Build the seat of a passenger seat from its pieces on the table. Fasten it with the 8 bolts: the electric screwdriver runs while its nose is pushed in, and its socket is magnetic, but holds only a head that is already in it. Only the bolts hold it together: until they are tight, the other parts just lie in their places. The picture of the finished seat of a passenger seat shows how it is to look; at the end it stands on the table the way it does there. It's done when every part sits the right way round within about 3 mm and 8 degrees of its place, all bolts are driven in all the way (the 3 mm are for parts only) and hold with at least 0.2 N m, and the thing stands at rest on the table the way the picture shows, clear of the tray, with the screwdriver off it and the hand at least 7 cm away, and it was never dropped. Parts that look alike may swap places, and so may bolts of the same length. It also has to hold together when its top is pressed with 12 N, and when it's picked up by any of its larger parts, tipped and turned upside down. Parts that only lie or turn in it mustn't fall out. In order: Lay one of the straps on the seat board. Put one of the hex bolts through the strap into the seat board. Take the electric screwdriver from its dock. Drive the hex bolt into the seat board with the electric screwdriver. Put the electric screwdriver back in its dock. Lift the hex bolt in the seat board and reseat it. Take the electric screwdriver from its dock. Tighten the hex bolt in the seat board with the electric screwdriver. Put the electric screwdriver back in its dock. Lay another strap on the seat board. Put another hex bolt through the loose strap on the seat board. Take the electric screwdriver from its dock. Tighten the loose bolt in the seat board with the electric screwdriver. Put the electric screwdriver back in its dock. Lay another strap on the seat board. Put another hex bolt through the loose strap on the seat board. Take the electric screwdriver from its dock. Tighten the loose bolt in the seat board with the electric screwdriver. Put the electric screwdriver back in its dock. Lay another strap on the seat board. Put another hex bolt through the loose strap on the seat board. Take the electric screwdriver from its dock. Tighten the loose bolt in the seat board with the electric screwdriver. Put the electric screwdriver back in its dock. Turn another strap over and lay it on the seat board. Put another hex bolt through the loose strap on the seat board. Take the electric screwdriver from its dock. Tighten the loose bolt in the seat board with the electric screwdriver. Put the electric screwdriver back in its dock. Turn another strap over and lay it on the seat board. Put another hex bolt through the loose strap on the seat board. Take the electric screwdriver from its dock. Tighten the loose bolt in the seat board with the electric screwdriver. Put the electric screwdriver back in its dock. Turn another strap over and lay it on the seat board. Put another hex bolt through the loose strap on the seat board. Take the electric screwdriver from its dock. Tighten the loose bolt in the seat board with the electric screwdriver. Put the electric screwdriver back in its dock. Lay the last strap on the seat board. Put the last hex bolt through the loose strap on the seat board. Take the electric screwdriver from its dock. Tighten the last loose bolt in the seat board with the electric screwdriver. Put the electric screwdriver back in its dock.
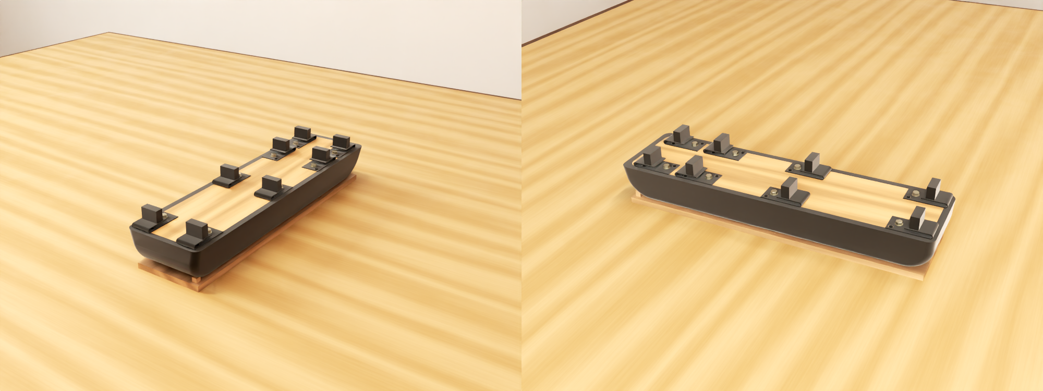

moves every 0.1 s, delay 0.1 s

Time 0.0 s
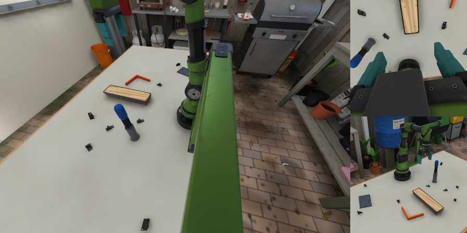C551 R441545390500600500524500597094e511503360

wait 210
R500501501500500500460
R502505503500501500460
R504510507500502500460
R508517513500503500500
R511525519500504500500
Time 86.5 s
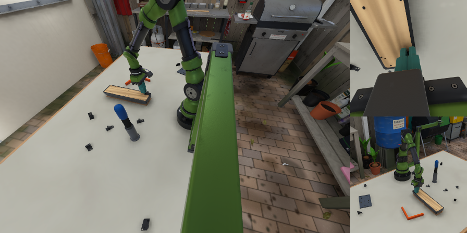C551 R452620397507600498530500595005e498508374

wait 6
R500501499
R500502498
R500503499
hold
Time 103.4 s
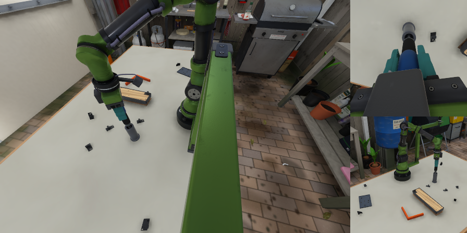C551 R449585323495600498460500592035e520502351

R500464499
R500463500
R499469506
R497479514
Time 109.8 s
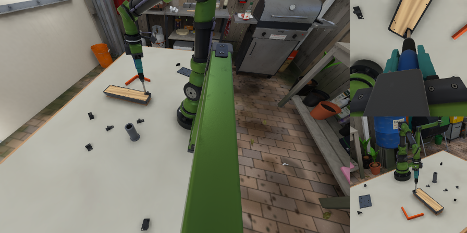C551 R454582396495600499460499592035e519502357

hold
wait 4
R500501500
R500502499
R501503499
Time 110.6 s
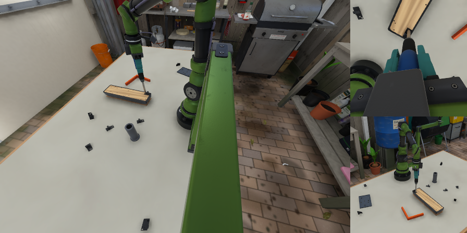C551 R453582396495600499460499592035e519502357

R501504499
R501505500
hold
R501504500
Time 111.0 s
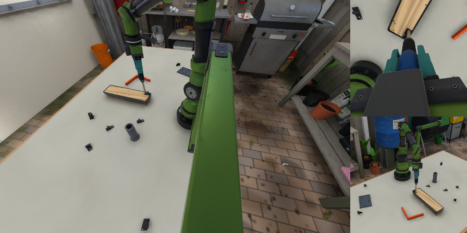C551 R453583396495600499460498592035e520501357

R500504499
R500505499
hold
hold
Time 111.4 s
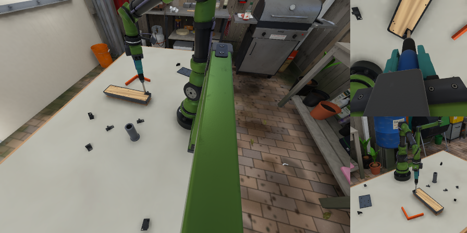C551 R453583396495600500460498592035e519502357

hold
hold
R501504500
R501505500
hold
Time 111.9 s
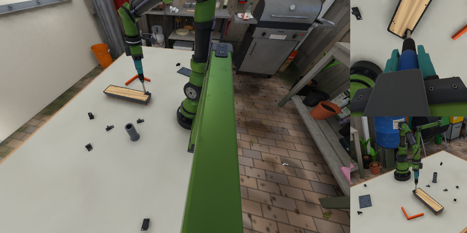C551 R453583396495600499460498592035e519502358

hold
hold
R501505499
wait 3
R501506499
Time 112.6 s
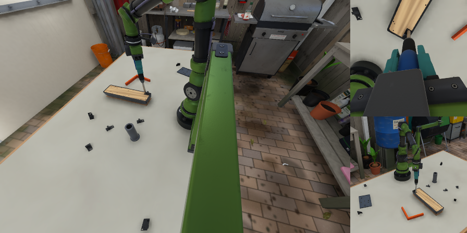C551 R453583396495600499460498592035e519502357

hold
R501506500
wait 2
R501506499
hold
R501507499
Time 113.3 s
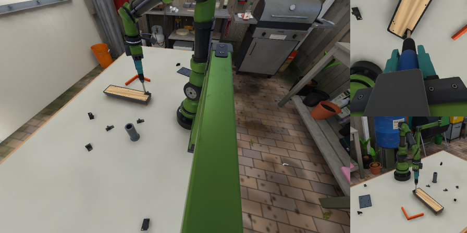C551 R453583396495600499460499592035e519502358

hold
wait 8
R500507501498500498500
R497507502497500496500
R495507504495500494500
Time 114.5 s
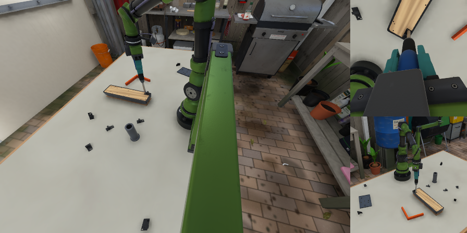C551 R453583396495600499460499592035e518502358

R493506505494500493500
R493507506494500493500
R492507506494500493500
R492507506494500493500e480508522
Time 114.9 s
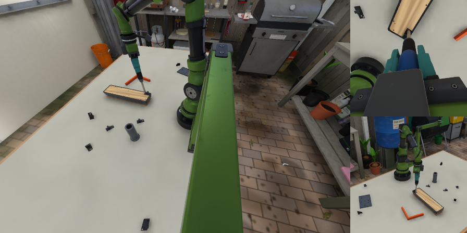C551 R450583399504600492461509591035e511503365

R492508506494500493500
R492508507494500493500
R492507507495500493500
R492507506495501494500
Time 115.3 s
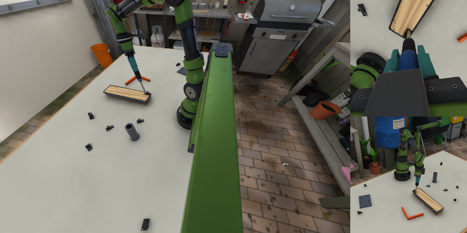C551 R446584402515597483462521590035e502507374

R492507507495501494500
R493507506495500494500
R494507505496500495500
hold
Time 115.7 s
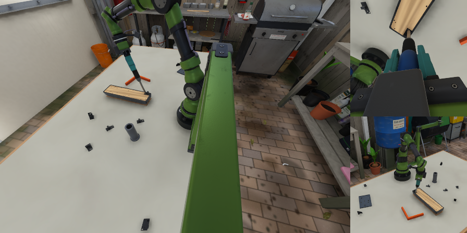C551 R442586405524594475464532588035e493513381

R499504501
hold
hold
hold
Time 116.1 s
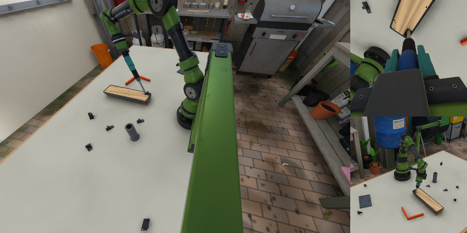C551 R441586406526593473466535587035e491514383

hold
hold
hold
R502503499501500501500
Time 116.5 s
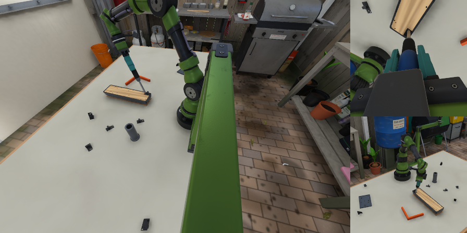C551 R441586406526593473466535587035e491514383

R504501498503500503500
R506500496504500504500
R506500495504500505500
R507500494505500505500
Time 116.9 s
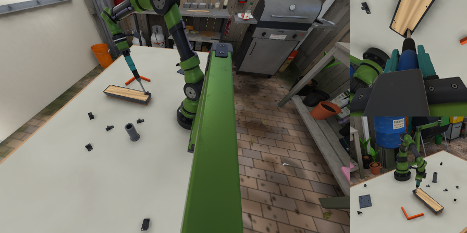C551 R443586405523594476465531588035e494512380

R507500493505500506500
R508500494504500506500
R508500495504500506500
R507499495505500505500
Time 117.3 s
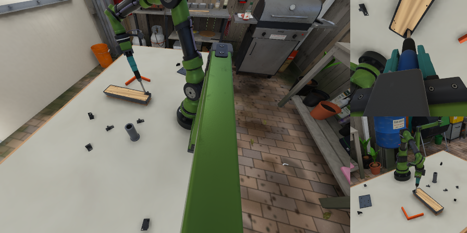C551 R446585402515597482462523590035e501507374

R507499494505501505500
R507501494504501505500
R508501494504500505500
R508501494504500505500
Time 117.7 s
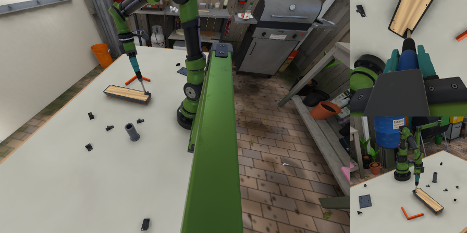C551 R449583400507599489461513591035e508504368

R508501494504500505500
R508501494504500505500
R508502494504500505500
R506502495504500503500
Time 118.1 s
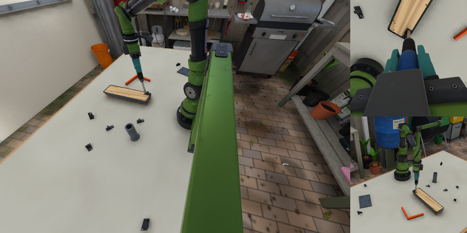C551 R452583397498600496460503592034e517502360

R503502497502500502500
R502503498
hold
R501504499
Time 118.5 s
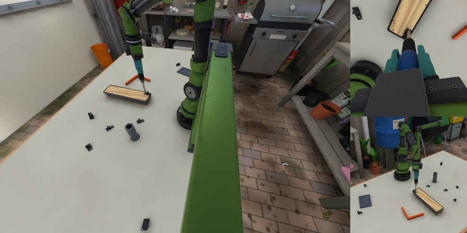C551 R453583396495600499460499592034e519502358

R501504499500500499500
hold
R500504499
hold
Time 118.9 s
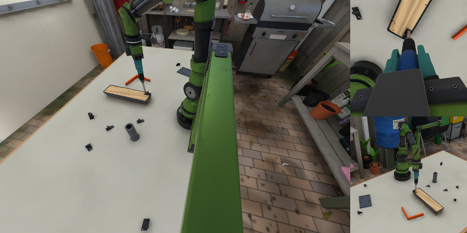C551 R453583396495600499460499592034e519502357

R500504499
hold
R501504500
hold
R501505500
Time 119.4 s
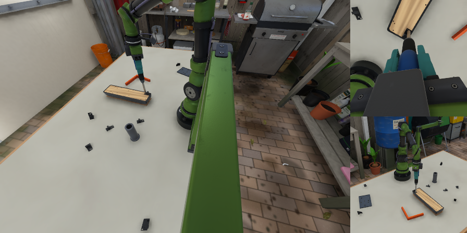C551 R453583396495600499460499592034e519502358

R501505499
hold
R501505499
hold
hold
R501506499
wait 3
R502506500
hold
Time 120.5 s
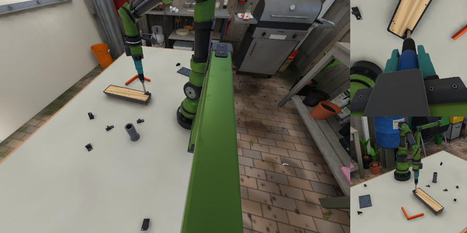C551 R453583396495600499460499592034e519502358

R501506499
hold
hold
hold
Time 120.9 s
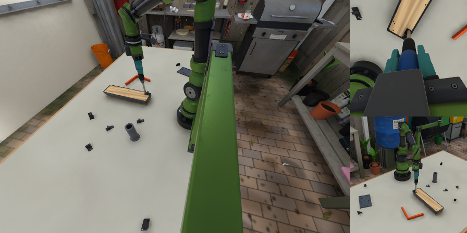C551 R453583396495600499460499592034e519502357

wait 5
R501505499
R501503499
R501500500
R501498500
R500497500
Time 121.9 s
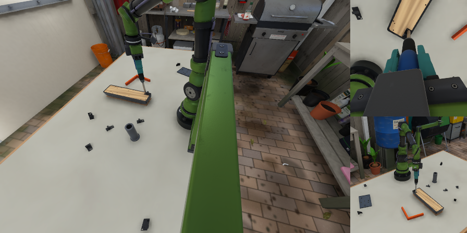C551 R453582396495600499460499592034e519502357

R500496500
R500494500
R501492500
R502491497
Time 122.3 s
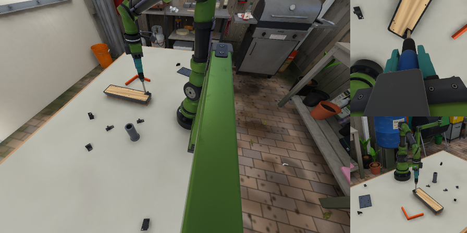C551 R454580396496600499460500592034e519501357

R502492494
R503493493
R503494494
hold
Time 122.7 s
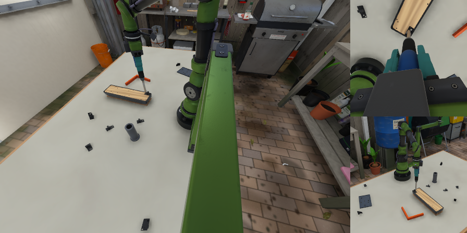C551 R455578394496600499460499592034e521501355

R501498499
hold
R500499500
hold
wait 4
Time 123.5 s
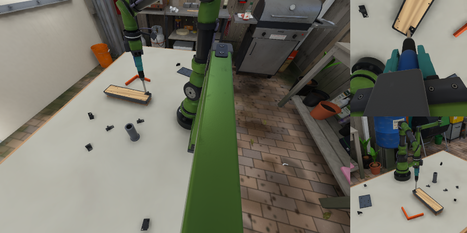C551 R455577393496600499460499592034e522501355

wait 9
R500498499
R499494498
R497491492
R495490483
R492489473
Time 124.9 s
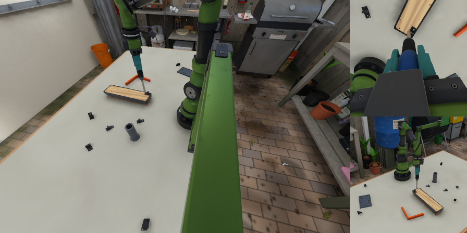C551 R454575391496600499460499592034e523501354

R489487462
R486487454
R483488451
R484489450
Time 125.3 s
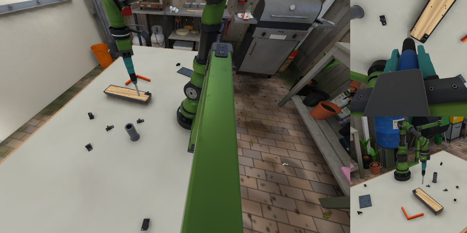C551 R449570373496600499460499592034e525501351

R489490451
R496492453
R500493454
R503494455
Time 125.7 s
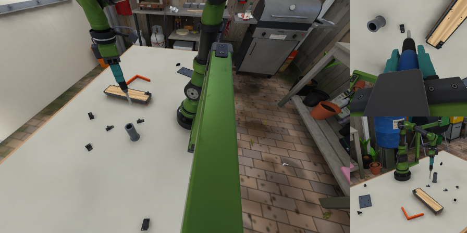C551 R445566352495600499460499592034e524501351

R506494456
R507494457
R506495459
R505501465
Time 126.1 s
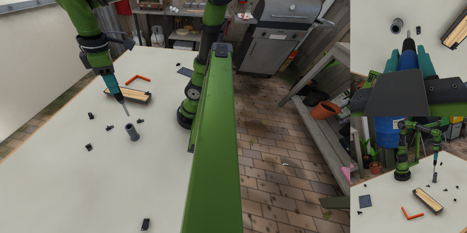C551 R447564333495600499460499592034e526502350

R503510475499500500500
R501519486
R500527494
R500532498
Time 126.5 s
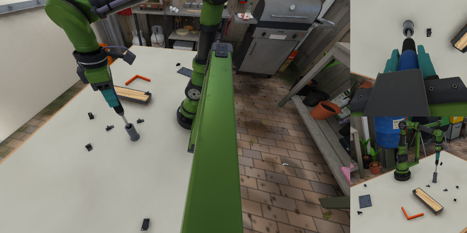C551 R448572323495600498460500592034e523501350

R501534500
R501532500
R501527500
R501521501
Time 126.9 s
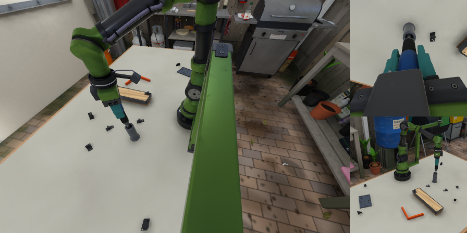C551 R448585323495600498460500592034e519502352

R501515501
R500510500
R500507500
R501506500
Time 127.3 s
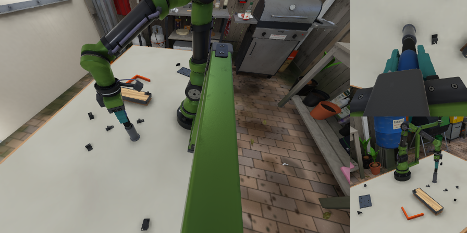C551 R448591323495600498460500592034e516502353

hold
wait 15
R500500499499500500530
hold
hold
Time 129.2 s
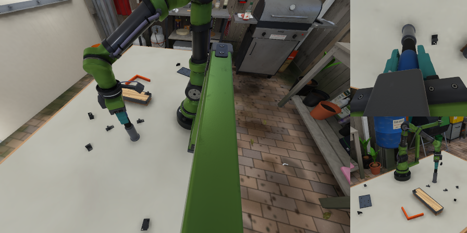C551 R448593323495600499460499592034e515502353

hold
hold
hold
hold
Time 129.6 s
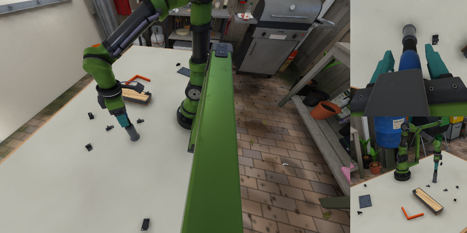C551 R448593323495600498460500592064e515502353

R500500501
R501499501
R504497502
R508494504
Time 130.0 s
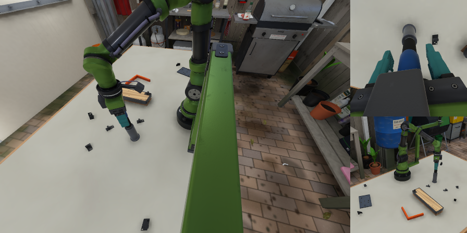C551 R449592323495600498460500592064e516502353

R513490506
R514488506
R509490504501500499500
R499495501
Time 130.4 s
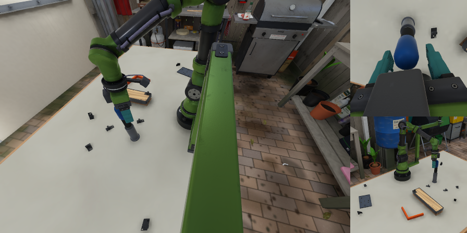C551 R454588326495600498460500592064e524501350

R487502496
R477508491500501498500
R468513486501501498500
R464516484501501498500e439512519
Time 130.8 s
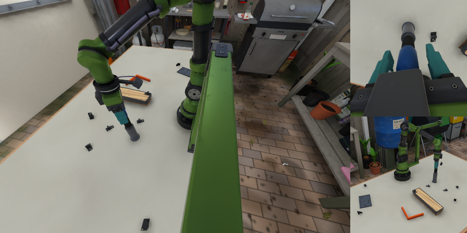C551 R447590323497600499461500592064e517502352

R466517485
R471515489500500499500
R480511492
R489507495
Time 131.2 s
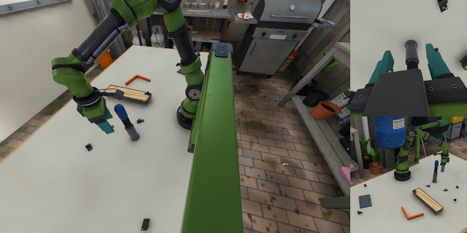C551 R433596318500600500461500592064e494508358

R495503498
R498500499500501500500
hold
hold
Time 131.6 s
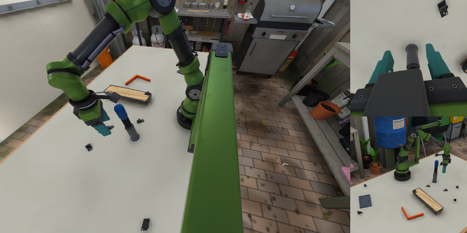C551 R431597317500600500462500593064e490509358

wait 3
R500500501500500500494
R498500504
R496501510500502500500
R493502519500504500500
R490502527500506500494
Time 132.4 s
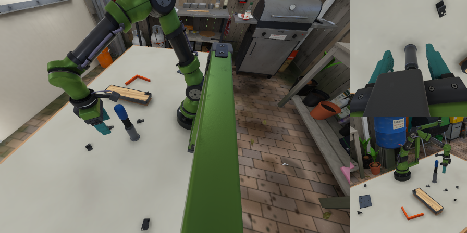C551 R430598319500600500463500593062e490509359

R485502535500508499494
R482502542500509499494
R482503547500510499494
R484503549500511500494
